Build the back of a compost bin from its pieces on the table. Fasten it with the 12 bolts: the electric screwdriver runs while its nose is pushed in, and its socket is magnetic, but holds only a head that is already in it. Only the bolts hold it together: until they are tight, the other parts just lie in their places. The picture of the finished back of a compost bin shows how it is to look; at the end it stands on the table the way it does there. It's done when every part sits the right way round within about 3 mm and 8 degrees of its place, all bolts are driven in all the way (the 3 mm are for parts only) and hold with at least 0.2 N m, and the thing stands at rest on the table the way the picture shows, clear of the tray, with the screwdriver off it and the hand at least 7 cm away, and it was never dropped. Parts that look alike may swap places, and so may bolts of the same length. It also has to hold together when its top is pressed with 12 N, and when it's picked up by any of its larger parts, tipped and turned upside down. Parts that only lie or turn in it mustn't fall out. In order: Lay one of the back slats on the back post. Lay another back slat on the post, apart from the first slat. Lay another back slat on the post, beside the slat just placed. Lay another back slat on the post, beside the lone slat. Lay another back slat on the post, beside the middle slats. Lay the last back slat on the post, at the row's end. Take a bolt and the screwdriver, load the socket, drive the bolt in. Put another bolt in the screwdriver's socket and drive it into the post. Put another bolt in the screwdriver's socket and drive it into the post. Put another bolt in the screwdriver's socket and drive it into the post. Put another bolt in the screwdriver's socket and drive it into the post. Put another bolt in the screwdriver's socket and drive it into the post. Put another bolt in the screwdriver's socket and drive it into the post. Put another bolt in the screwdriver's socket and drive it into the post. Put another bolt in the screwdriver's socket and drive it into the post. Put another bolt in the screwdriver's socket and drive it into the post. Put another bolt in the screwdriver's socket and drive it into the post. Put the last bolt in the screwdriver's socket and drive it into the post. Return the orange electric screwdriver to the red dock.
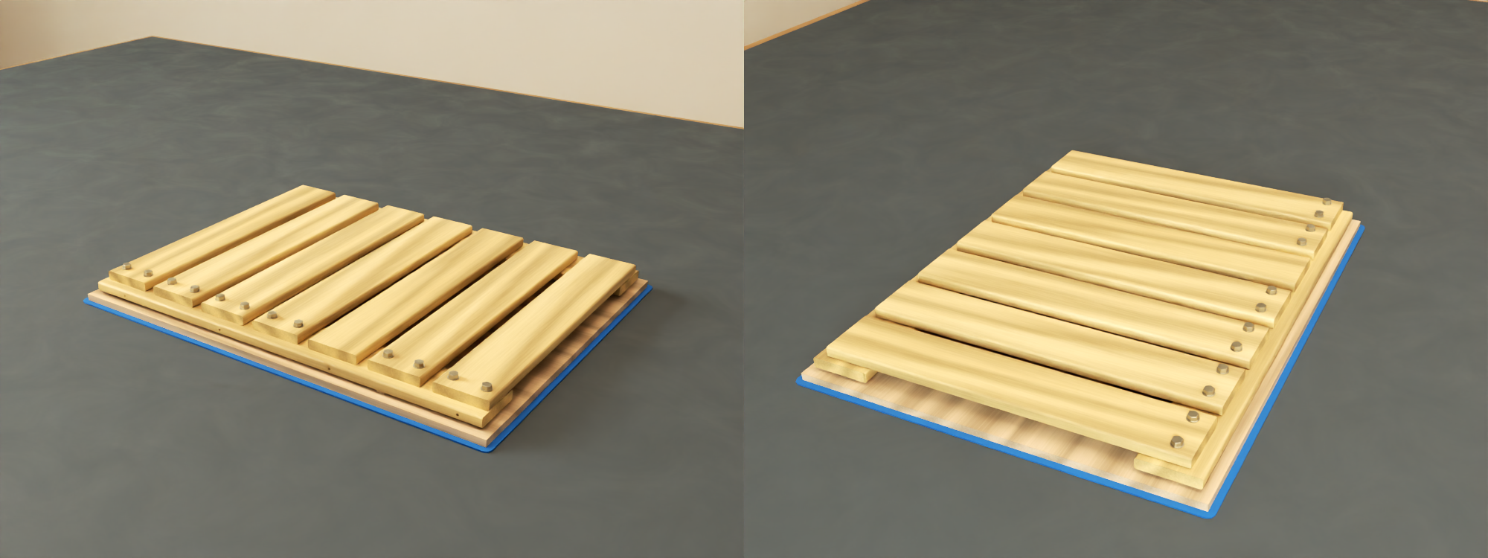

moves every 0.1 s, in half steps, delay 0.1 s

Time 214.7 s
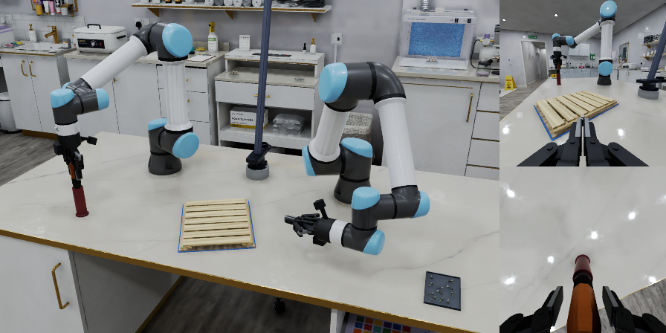C524 R342687648500600499567500426055 L532703592417505556556500583003

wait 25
R499502498
R499504498
R499506498
R499508498
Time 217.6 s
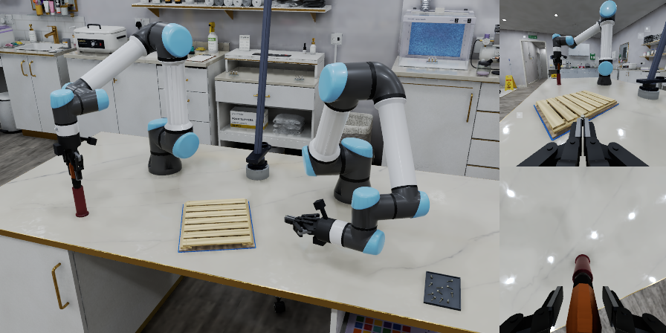C524 R342688647500600499567500426055 L532703592417505556556500583003

R499506498 L498500501
R499504498
hold
R500500500500500500481
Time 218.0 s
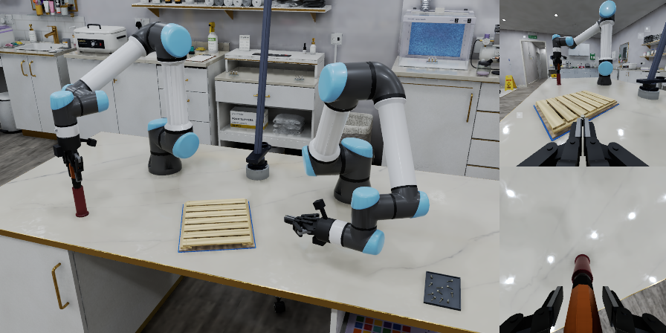C524 R342689647500600499567500426055 L532703593417505556556500583003

hold
hold
hold
R500500500500500500491
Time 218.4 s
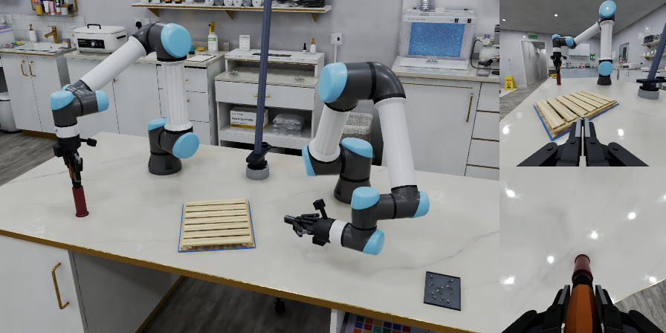C524 R342689647500600499567500426036 L532703592417505556556500583003

hold
hold
hold
R500500500500500500490
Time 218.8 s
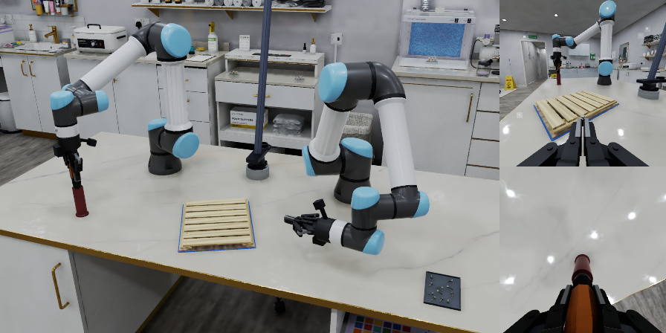C524 R342689647500600499567500426031 L532703592417505556556500583003

R500500500500500500490
R500500500500500500490
hold
R500498500
R500494500
R500484500
R500468500
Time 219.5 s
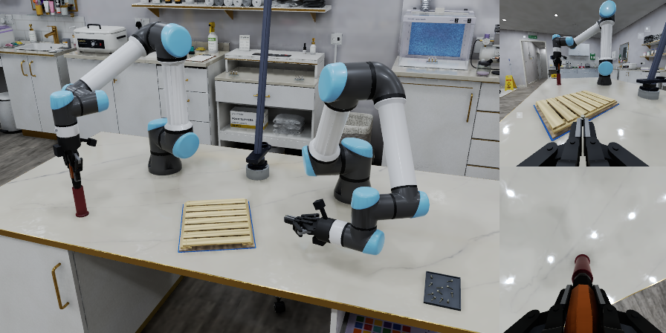C524 R342687647500600499567500426031 L532703592417505556556500583003

R499452498
R501440497
R502430499
R501418502
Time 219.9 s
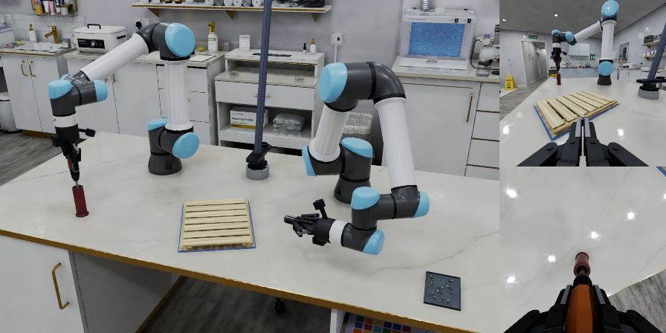C524 R342675647500600499567500426031 L532703592417505556556500583003

R501410502
R503412501
R513424495502496499500
R533438489502492499500
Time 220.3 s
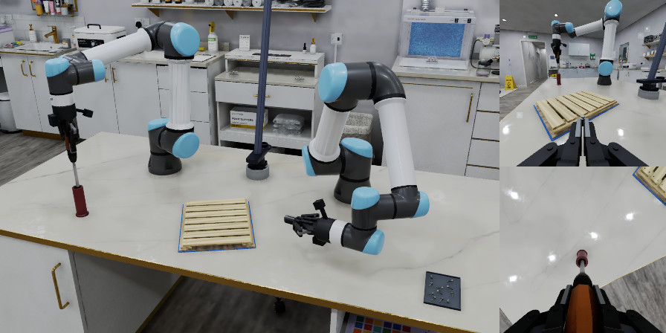C524 R344657647500600499568500427031 L532703592417505556556500583003

R555460483500490500500
R576480481500486500500
R592492476500484500500
R599498472500482500500
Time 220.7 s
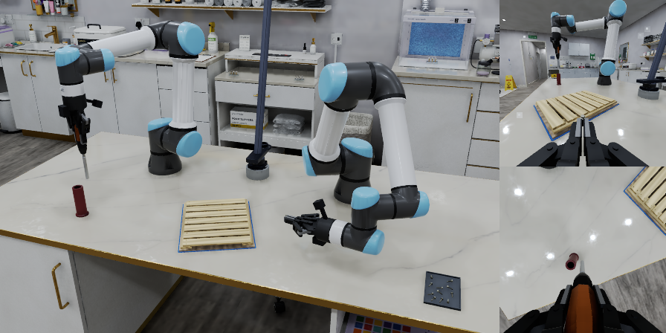C524 R360651643499600500575500434031 L532703592417505556556500583003

R598500471499482498500
R601500471499480498500
R601498471499480498500
R603498471499482498500
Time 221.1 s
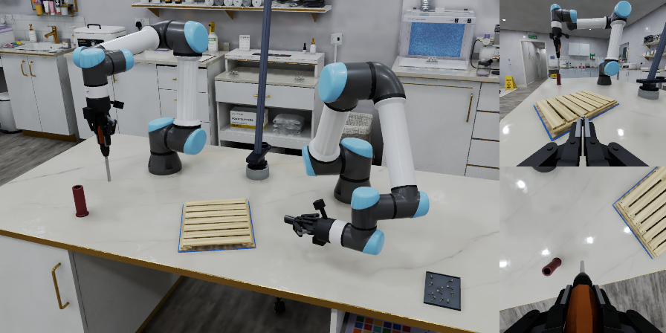C524 R381652636499600500584501446031 L532703592417505556556500583003

R603498468499482498500
R603496468499480498500
R602496469501480497500
R602496469499482498500
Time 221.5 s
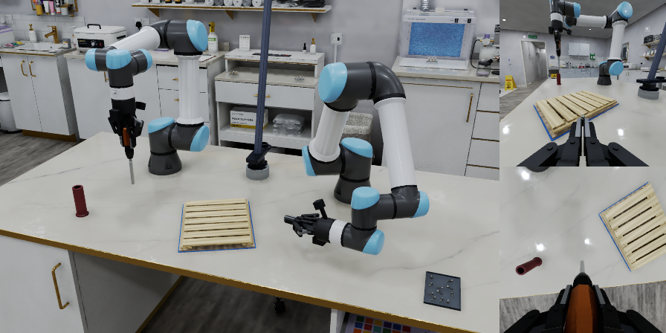C524 R404651630499600500591500458031 L532703592417505556556500583003

R599498468499482498500
R599498468499482498500
R601500467499482498500
R603498471499480498500
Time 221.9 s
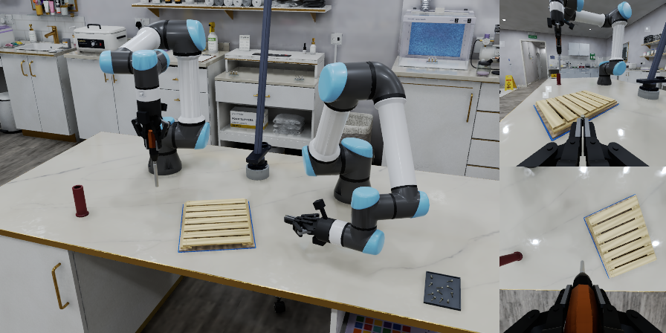C524 R426651623499600500596501471031 L532703592417505556556500583003

R605498471499480498500
R602496469499482498500
R602496469499482498500
R602496469499482498500
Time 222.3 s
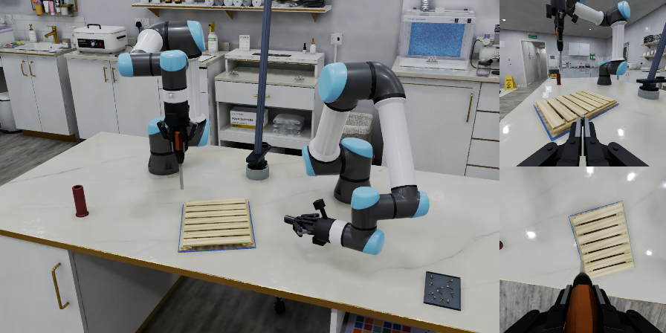C524 R449650617499600500599501485031 L532703592417505556556500583003

R600496470499482498500
R598496471501482497500
R600498470501480497500
R601498471500480500500
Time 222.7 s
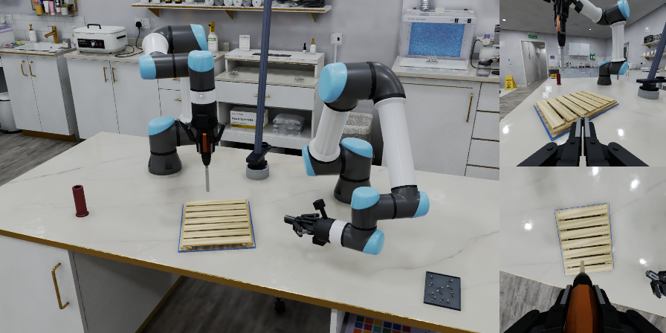C524 R471650611500600500600500500031 L532703592417505556556500583003

R602500473500482500500
R604500472499482498500
R603502471499482498500
R602500469499482498500
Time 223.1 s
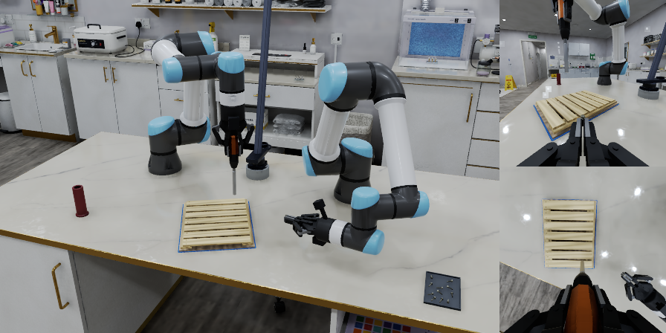C524 R494650605500600500599500514031 L532703592417505556556500583003

R601500467499482498500
R599500468499482498500
R594504471500482500500
R587512472500486500500
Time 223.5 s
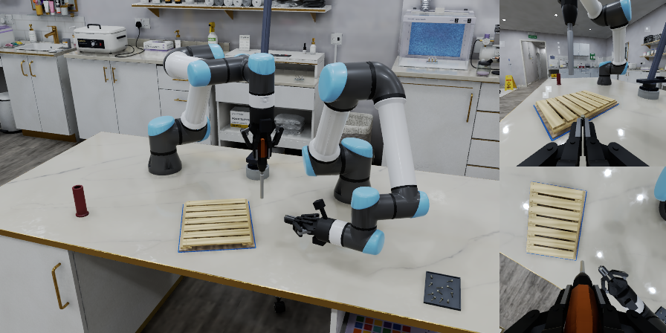C524 R516650598500600500596501528031 L532703592417505556556500583003

R571520476499492498500
R555528483501496497500
R537526489
R521520493
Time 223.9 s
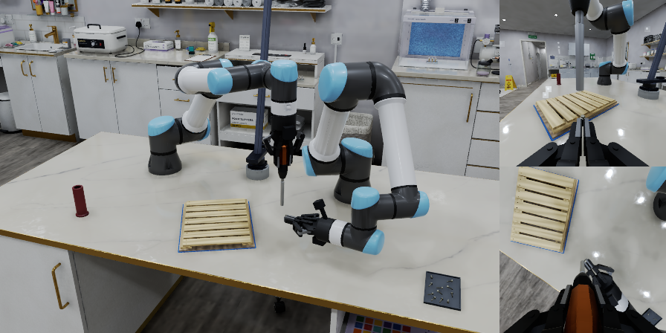C524 R529656594500600500595500531031 L532703593417505556556500583003

R508510498
hold
hold
R500498500
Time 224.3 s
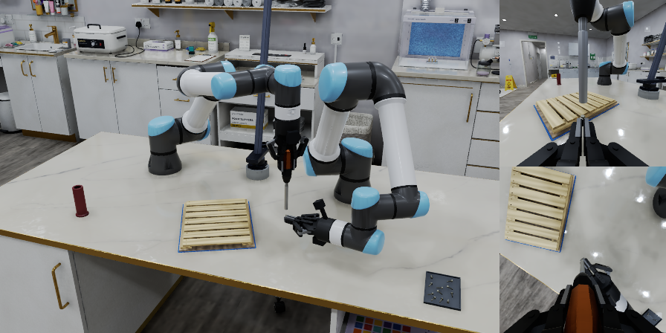C524 R530657594501600500595499531031 L532703592417505556556500583003

hold
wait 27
R500504500
R500510500
R502514499
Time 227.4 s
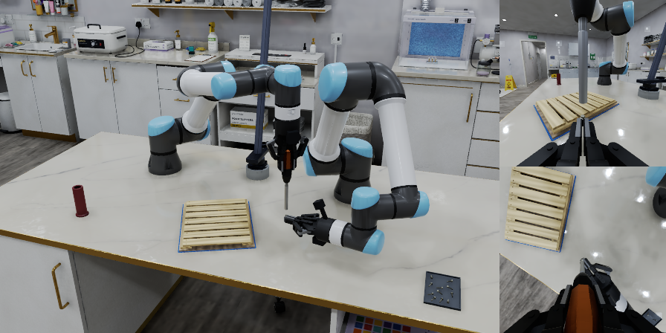C524 R530658594501600500595499531031 L532703592417505556556500583003

R501516497
R500516500
R500514500
R502510499498498501500
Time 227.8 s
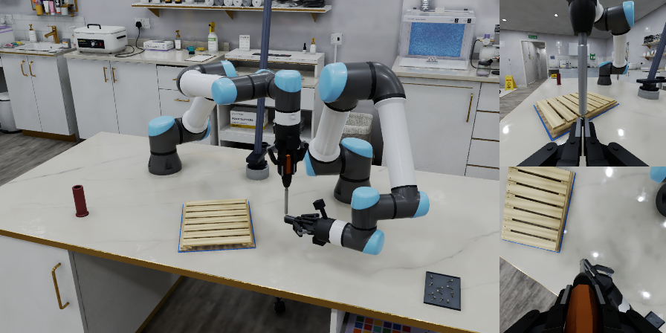C524 R530662594501600500595499531031 L532703592417505556556500583003

R500512500
R500510500
R500512500
hold
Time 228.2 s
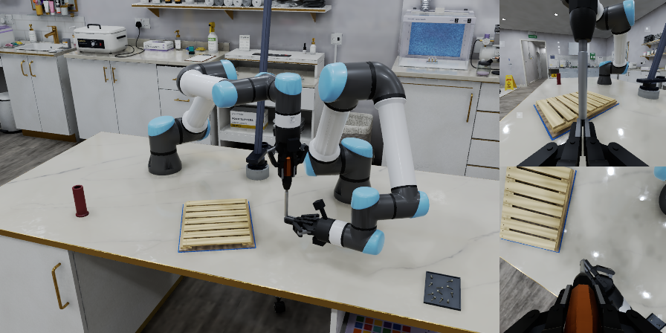C524 R530663594500600500595500532031 L532704592417506556556500583003

hold
R499502498
R499500498
R499500498
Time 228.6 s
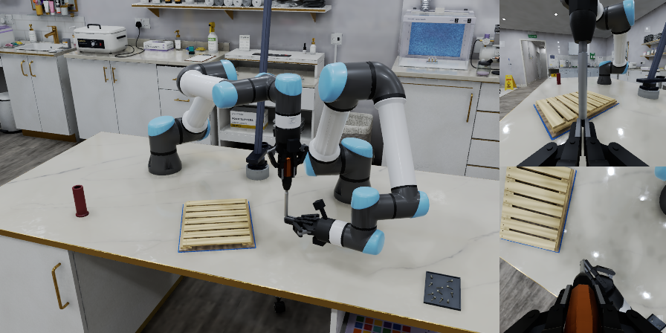C524 R530663594500600500595500532031 L532704592417506556556500583003

R500498500
hold
hold
hold
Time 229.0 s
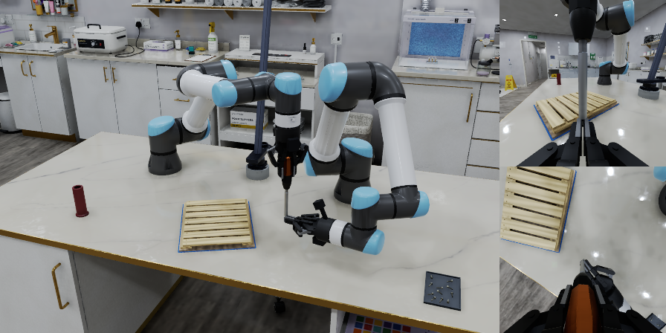C524 R530663594500600500595500532031 L532704592417505556556500583002

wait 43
L500500500500500500514
L500500500500500500503
L502500499
R502494499 L507500496
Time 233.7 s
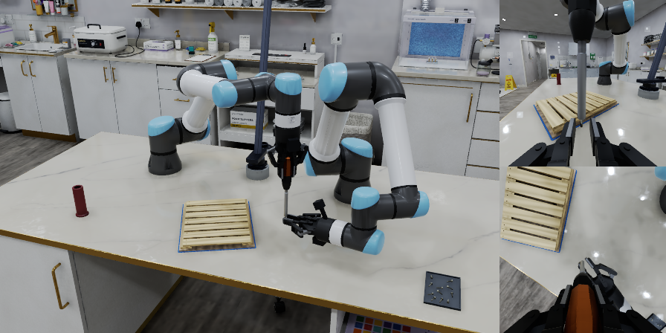C524 R530663594500600500595500532031 L532704592417505556556500583008

R502488499 L514500492
R496480500 L527500483492502502500
R488478500 L541500475484504504500
R471484498 L558502465468506509500
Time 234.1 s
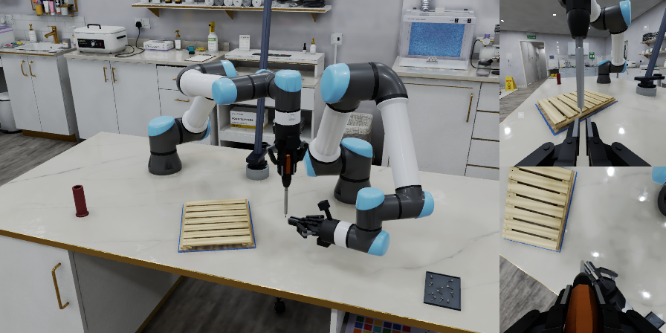C524 R529660594500600499595500532031 L538704589418507557557506582008

R452490497 L573506462452510513500
R431500495 L577508462442516514500
R417510495 L583508463433520515500
R409514493 L584508462430522514500
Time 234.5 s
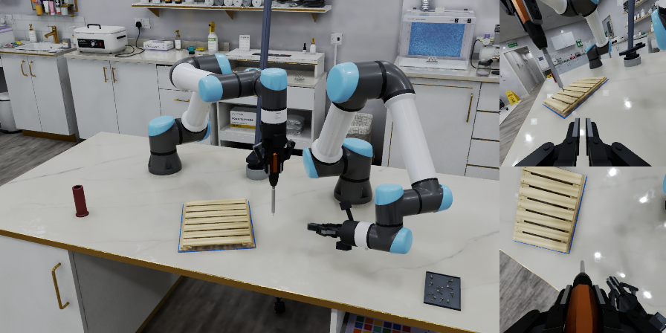C524 R515660592500600500595500532031 L555705581422524558562544565008

R404516492 L588508460429526512500
R404516492 L586506461432528510500
R402516493 L586506461434530509500
R402516493 L586506461435532506500
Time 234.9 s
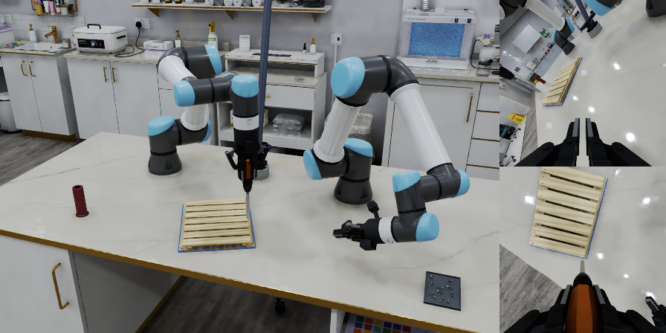C524 R494664591500600499595500532031 L574706572430547555565573521008

R401518491 L590508459435534502500
R404516492 L588506460438538500500
R404512492 L586508461442538498500
R402512493 L588508460444540494500
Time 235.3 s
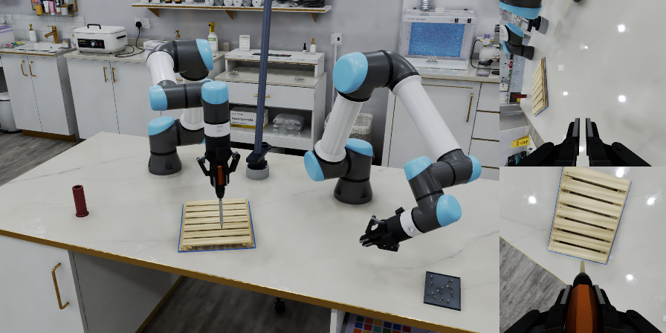C524 R472668589500600499595500532031 L593708564443569544563571469008

R407514492 L586508461447540491500
R413520491 L586506457448542488500
R426522491 L583506456453544485500
R446526493 L586508457455544481500
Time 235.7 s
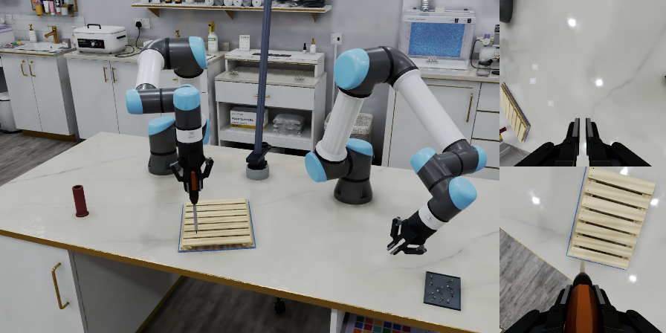C524 R453673587500600500595500532031 L612710555460587530550548428008

R469522497 L586508461456544479500
R486520499 L584508462461544476500
R495512498 L584508462465544474500
R500508500 L578510464469540474500
